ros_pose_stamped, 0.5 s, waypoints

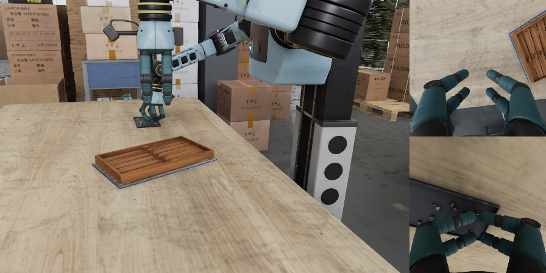R 449 -372 11, 15 9 -98, -51 86 0, 3, tips 19 -10 109, 19 10 109, -19 10 109, -19 -10 109. L 393 337 276, 0 0 -100, 0 -100 0, 29, tips 19 22 130, 19 -23 131, -19 -23 131, -19 23 131. Base. Camera 371 980 411, -10 -94 -32, -99 10 2
right_pose: {position: {x: 0.4487, y: -0.3717, z: 0.0110}, orientation: {x: -0.265, y: 0.960, z: 0.021, w: 0.085}}
right_gripper: {position: 0.0035}
right_thumb: {thumb_x: 0.0186, thumb_y: -0.0098, thumb_z: 0.1087}
right_index: {index_x: 0.0186, index_y: 0.0099, index_z: 0.1091}
right_middle: {middle_x: -0.0186, middle_y: 0.0100, middle_z: 0.1087}
right_ring: {ring_x: -0.0186, ring_y: -0.0098, ring_z: 0.1087}
left_pose: {position: {x: 0.3929, y: 0.3372, z: 0.2762}, orientation: {x: 1.000, y: 0.000, z: -0.002, w: 0.000}}
left_gripper: {position: 0.0293}
left_thumb: {thumb_x: 0.0186, thumb_y: 0.0224, thumb_z: 0.1304}
left_index: {index_x: 0.0186, index_y: -0.0231, index_z: 0.1309}
left_middle: {middle_x: -0.0186, middle_y: -0.0226, middle_z: 0.1308}
left_ring: {ring_x: -0.0186, ring_y: 0.0230, ring_z: 0.1307}
base: {forward: 0.0000, left: 0.0000, turn_left: 0.000}

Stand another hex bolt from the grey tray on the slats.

right_pose: {position: {x: 0.4477, y: -0.3724, z: -0.0025}, orientation: {x: -0.265, y: 0.960, z: 0.021, w: 0.085}}
right_gripper: {position: 0.0034}
right_thumb: {thumb_x: 0.0186, thumb_y: -0.0099, thumb_z: 0.1088}
right_index: {index_x: 0.0186, index_y: 0.0097, index_z: 0.1087}
right_middle: {middle_x: -0.0186, middle_y: 0.0102, middle_z: 0.1087}
right_ring: {ring_x: -0.0186, ring_y: -0.0100, ring_z: 0.1087}
left_pose: {position: {x: 0.3928, y: 0.3372, z: 0.2762}, orientation: {x: 1.000, y: 0.000, z: -0.002, w: 0.000}}
left_gripper: {position: 0.0284}
left_thumb: {thumb_x: 0.0186, thumb_y: 0.0231, thumb_z: 0.1305}
left_index: {index_x: 0.0186, index_y: -0.0224, index_z: 0.1309}
left_middle: {middle_x: -0.0186, middle_y: -0.0222, middle_z: 0.1307}
left_ring: {ring_x: -0.0186, ring_y: 0.0226, ring_z: 0.1306}
base: {forward: 0.0002, left: 0.0001, turn_left: 0.001}
